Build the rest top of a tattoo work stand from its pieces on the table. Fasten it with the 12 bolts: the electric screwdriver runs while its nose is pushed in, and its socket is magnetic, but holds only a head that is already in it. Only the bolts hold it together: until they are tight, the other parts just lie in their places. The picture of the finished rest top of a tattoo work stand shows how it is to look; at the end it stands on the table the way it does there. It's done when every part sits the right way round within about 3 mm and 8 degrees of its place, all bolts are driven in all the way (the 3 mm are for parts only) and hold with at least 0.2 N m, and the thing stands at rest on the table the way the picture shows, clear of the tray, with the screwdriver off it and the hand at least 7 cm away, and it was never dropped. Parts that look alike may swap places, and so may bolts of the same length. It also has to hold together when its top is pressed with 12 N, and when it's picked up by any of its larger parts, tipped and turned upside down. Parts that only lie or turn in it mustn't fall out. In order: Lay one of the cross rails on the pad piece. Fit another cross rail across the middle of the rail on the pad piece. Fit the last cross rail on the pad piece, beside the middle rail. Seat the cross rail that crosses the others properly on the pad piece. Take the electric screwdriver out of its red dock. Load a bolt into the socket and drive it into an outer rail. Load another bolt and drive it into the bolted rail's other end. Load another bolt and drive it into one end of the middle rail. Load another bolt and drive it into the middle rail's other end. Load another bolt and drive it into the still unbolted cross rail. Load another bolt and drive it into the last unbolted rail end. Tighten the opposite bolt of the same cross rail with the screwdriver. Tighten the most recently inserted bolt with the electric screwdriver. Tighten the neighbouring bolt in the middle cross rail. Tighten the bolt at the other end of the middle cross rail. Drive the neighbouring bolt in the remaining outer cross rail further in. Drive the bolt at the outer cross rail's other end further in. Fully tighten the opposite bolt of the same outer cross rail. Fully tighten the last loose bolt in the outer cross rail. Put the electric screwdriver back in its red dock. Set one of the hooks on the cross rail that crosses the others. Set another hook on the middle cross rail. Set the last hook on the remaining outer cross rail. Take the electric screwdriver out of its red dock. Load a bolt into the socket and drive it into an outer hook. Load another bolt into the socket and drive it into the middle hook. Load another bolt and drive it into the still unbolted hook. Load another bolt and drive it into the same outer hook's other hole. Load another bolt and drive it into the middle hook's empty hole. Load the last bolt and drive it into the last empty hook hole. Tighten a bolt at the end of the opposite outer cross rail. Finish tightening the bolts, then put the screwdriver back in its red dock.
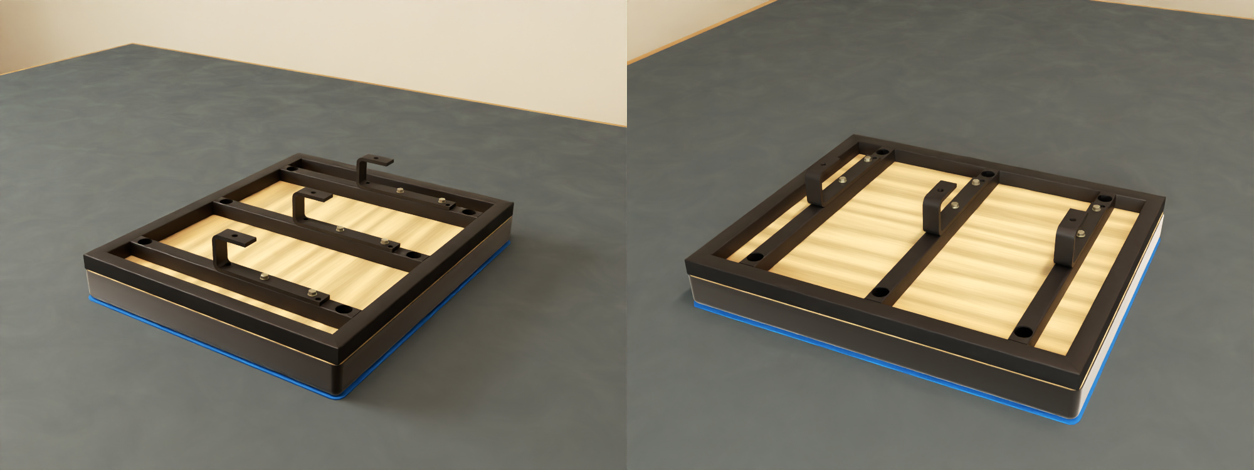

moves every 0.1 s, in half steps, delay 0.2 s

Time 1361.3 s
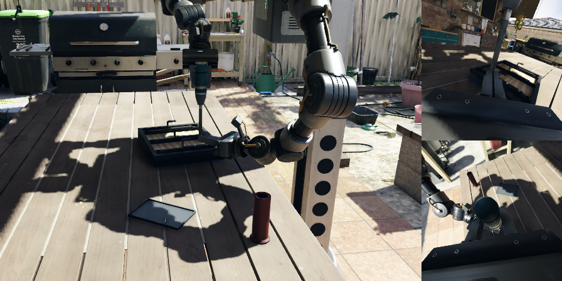C520 R494564552505564423400500493036e464505661 L493607555415503553553500585001e572554486

L500498500500500502500
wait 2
R502500502
R500496502
R500494502
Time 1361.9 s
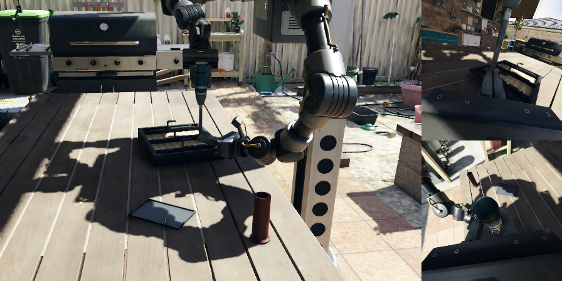C520 R494564552505564423400500493036e464505661 L493607555415502553553500585001e572554486

hold
hold
hold
hold
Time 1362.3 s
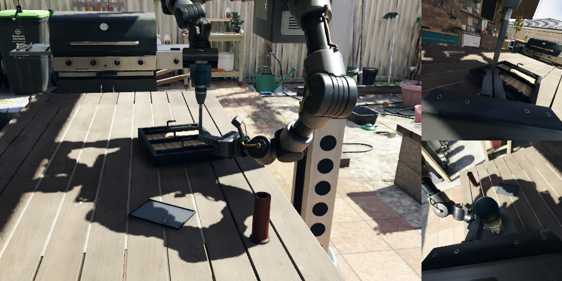C520 R494564552505564424400500493036e464504661 L493606555415502553553500585001e572554486

hold
hold
hold
hold
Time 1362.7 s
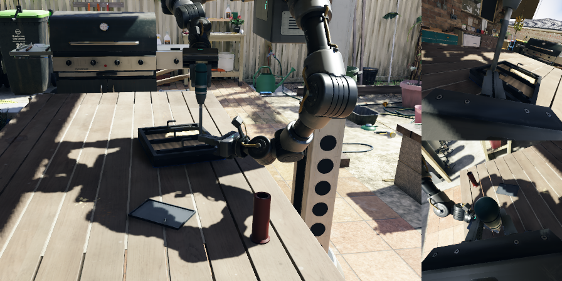C520 R494564552505564424400500493036e464504661 L493606555415502553553500585001e572554486

R502496502
hold
R500496502
hold
